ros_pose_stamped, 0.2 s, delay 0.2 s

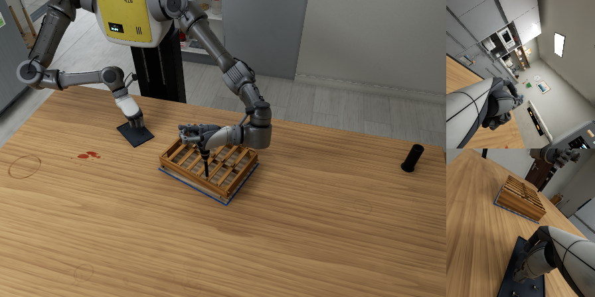R 417 135 775, -3 3 -100, 65 76 0, 0, tips 19 45 122, 20 57 123, 7 48 68, -11 46 60. L 637 438 1062, -30 -95 11, -95 30 -2, 0, tips 25 -82 121, 25 -86 104, 5 -34 64, -12 -33 60. Base. Camera 1395 764 1816, -66 -18 -73, -25 97 -1
right_pose: {position: {x: 0.4167, y: 0.1348, z: 0.7747}, orientation: {x: -0.344, y: -0.939, z: -0.009, w: 0.021}}
right_gripper: {position: 0.0000}
right_thumb: {thumb_x: 0.0187, thumb_y: 0.0448, thumb_z: 0.1221}
right_index: {index_x: 0.0196, index_y: 0.0567, index_z: 0.1229}
right_middle: {middle_x: 0.0073, middle_y: 0.0483, middle_z: 0.0679}
right_ring: {ring_x: -0.0110, ring_y: 0.0465, ring_z: 0.0599}
left_pose: {position: {x: 0.6374, y: 0.4385, z: 1.0623}, orientation: {x: 0.389, y: -0.541, z: 0.446, w: 0.598}}
left_gripper: {position: 0.0000}
left_thumb: {thumb_x: 0.0249, thumb_y: -0.0819, thumb_z: 0.1208}
left_index: {index_x: 0.0254, index_y: -0.0864, index_z: 0.1036}
left_middle: {middle_x: 0.0051, middle_y: -0.0344, middle_z: 0.0644}
left_ring: {ring_x: -0.0124, ring_y: -0.0333, ring_z: 0.0605}
base: {forward: 0.0000, left: 0.0000, turn_left: 0.000}

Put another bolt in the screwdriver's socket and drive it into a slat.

right_pose: {position: {x: 0.4342, y: 0.1355, z: 0.8115}, orientation: {x: -0.298, y: -0.945, z: 0.032, w: -0.129}}
right_thumb: {thumb_x: 0.0193, thumb_y: 0.0497, thumb_z: 0.1197}
right_index: {index_x: 0.0203, index_y: 0.0523, index_z: 0.1207}
right_middle: {middle_x: 0.0073, middle_y: 0.0481, middle_z: 0.0679}
right_ring: {ring_x: -0.0110, ring_y: 0.0460, ring_z: 0.0601}
left_pose: {position: {x: 0.6048, y: 0.3788, z: 1.0935}, orientation: {x: 0.370, y: -0.555, z: 0.424, w: 0.613}}
left_thumb: {thumb_x: 0.0282, thumb_y: -0.0953, thumb_z: 0.1097}
left_index: {index_x: 0.0248, index_y: -0.0794, index_z: 0.1028}
left_middle: {middle_x: 0.0052, middle_y: -0.0392, middle_z: 0.0602}
left_ring: {ring_x: -0.0126, ring_y: -0.0357, ring_z: 0.0574}
base: {forward: 0.0000, left: -0.0002, turn_left: 0.000}
